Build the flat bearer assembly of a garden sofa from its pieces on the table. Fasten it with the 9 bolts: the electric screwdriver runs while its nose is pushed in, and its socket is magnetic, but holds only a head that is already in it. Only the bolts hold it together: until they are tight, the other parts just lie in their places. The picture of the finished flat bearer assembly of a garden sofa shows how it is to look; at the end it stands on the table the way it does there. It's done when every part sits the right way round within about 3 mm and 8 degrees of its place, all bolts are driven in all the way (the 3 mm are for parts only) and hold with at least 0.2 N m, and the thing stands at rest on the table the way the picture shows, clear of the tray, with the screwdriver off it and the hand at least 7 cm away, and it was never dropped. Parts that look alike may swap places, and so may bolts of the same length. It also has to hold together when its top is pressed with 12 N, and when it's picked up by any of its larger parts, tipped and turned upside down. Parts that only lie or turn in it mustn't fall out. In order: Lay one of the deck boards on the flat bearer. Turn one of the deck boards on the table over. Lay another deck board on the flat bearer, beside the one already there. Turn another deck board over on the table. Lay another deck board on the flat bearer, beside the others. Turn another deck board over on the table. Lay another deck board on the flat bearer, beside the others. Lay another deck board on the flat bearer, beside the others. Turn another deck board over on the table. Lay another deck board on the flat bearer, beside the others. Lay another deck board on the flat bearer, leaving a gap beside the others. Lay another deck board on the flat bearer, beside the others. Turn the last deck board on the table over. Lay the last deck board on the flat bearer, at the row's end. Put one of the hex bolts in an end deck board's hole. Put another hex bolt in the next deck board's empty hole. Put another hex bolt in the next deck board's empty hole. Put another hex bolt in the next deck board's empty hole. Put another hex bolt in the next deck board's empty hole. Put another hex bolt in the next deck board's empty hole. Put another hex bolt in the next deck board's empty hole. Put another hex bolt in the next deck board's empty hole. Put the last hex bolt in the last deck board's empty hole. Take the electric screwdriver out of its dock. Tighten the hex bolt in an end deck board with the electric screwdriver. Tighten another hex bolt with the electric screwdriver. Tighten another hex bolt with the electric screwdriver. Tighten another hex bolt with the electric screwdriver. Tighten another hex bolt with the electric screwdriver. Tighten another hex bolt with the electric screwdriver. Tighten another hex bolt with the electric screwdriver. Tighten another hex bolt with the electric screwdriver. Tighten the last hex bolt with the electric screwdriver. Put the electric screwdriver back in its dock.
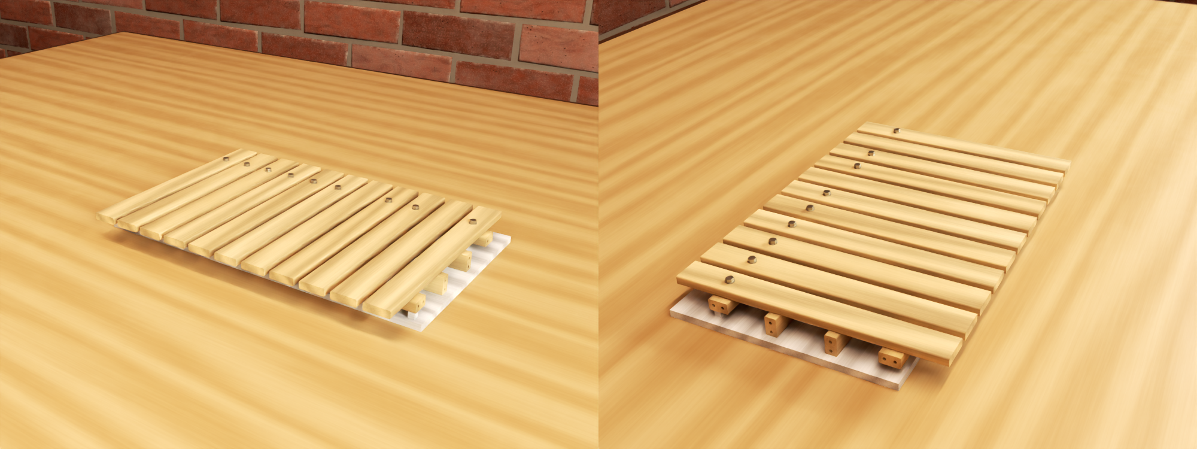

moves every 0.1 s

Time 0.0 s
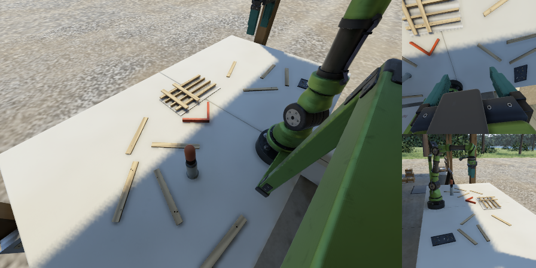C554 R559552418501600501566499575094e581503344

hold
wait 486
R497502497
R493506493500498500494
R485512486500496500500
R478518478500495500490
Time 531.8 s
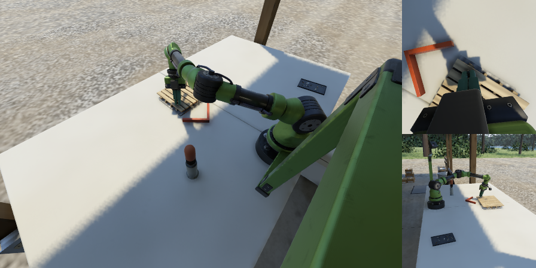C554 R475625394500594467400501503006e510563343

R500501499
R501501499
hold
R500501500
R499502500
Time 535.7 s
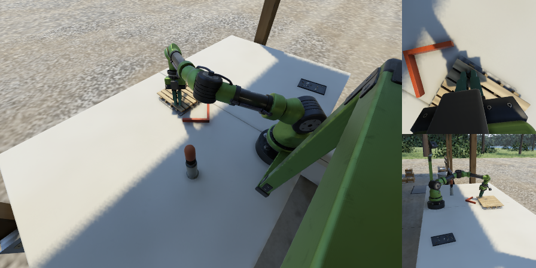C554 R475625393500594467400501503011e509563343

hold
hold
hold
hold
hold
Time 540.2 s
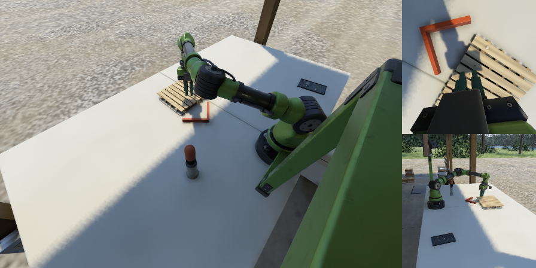C554 R492619406500598481400501503015e511558342

R543497531511500499500
R544497531511500499500e500503504
R544498530511500499500
R545498529511500499500
R546499526510499500500
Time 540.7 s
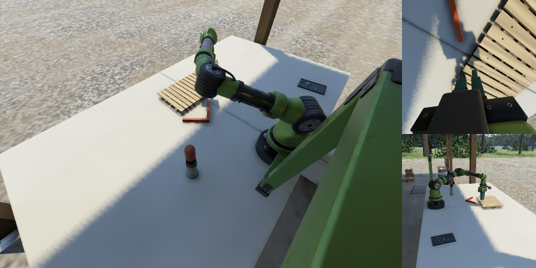C554 R513618421501600499400501503015e511559345

R546499524510499500500
R547499524511500499500
R547499524511500499504
R548499522510500499500e503504516
R549499520510500499500
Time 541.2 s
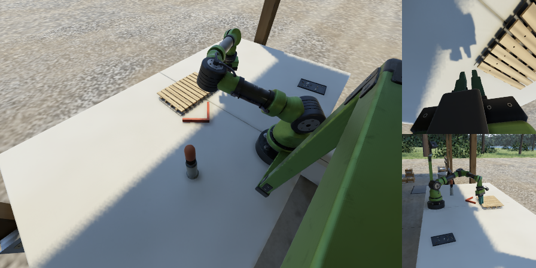C554 R540617435501598519400501502016e512559352

R549500518510500500500
R549499517510500500500
R549499517511500499500
R548500517511499499500e510501524
R549500515510499500500
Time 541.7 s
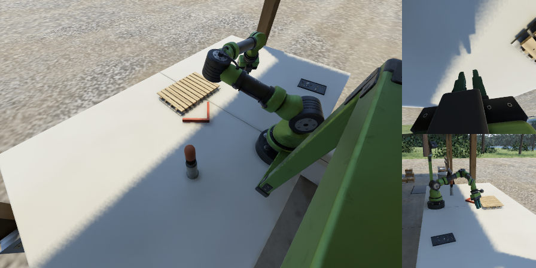C554 R566617445501593537400501501019e517558363

R550500514510500500500
R551500513510500500500
R551500512510500499504e522499531
R551501510510500499500
R550501509510500499500
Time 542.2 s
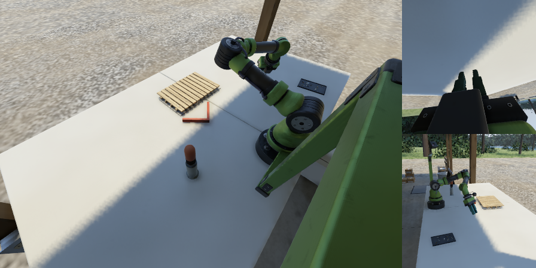C554 R593618452501585553400501501019e528556380

R550501507511500500500
R551501506511500500500e535501531
R551501504510500500500
R551502503510500499500
R551502502510500499500e544505526
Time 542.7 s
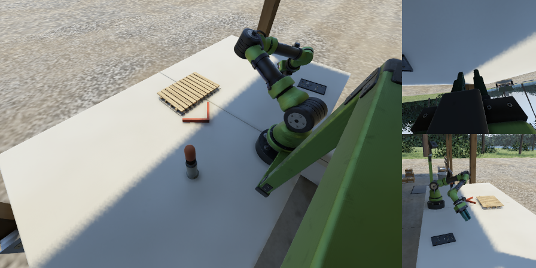C554 R621618455500573568400500500023e548555396

R551502501510500500500
R551502501510500500500
R551502500511499500500e552509517
R551504497511499500500
R550505495510500500500
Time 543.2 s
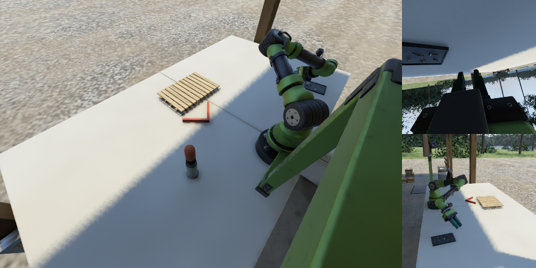C554 R648620455499559581400499499023e576560406

R542506495509501500500e544514505
R532508496507500499500
R520509498504500499500
R511507499502500500500
hold
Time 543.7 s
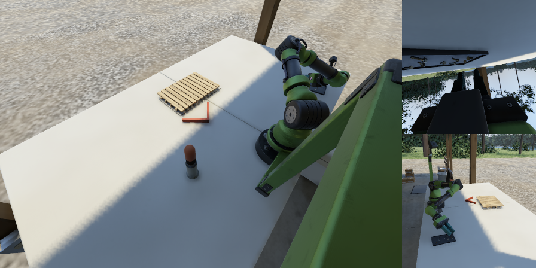C554 R663624453499550587400500499023e592565408

R501501500
hold
hold
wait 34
R500501500500501500503
R500503500
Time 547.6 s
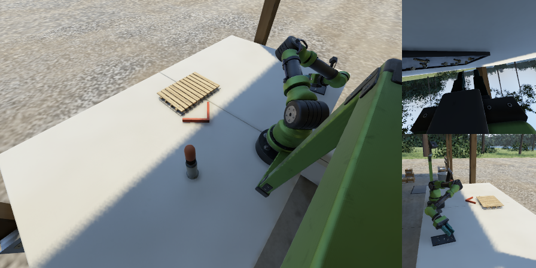C554 R663624453499550587400500499023e592566408

R500506500500502500491
R501509500500504500500
R500511501500505500489
R500509501
R500507500
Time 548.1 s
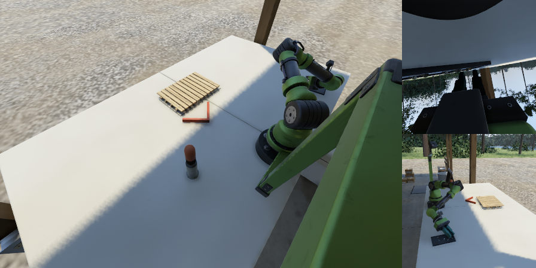C554 R663629454504550587400500505012e591568408

R500505500
R501503500500501500500
R501501500
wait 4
R500501500500500500488
hold
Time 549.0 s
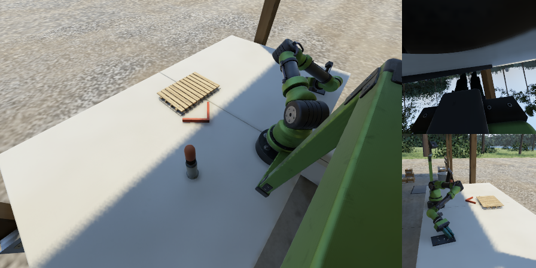C554 R664630454505549587400500506012e591568409

hold
hold
hold
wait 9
R500500500
R498496500499500500500e497500500
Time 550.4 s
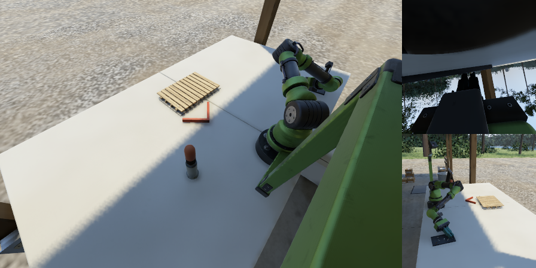C554 R663630454505550587400500506006e591568408

R494492500498499500500
R484488502497498500500
R473486504494498500500
R461488504491497501500e462483495
R453490504490496501500
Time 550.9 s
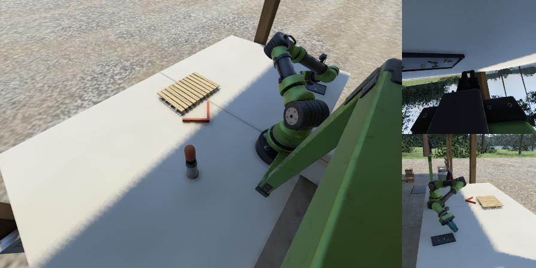C554 R650624455502559581400500502006e579562407

R449493504489497500500
R448495502489498500500e450487485
R448495501489499500500
R448494500489499500500
R448495499489500500500e454493475
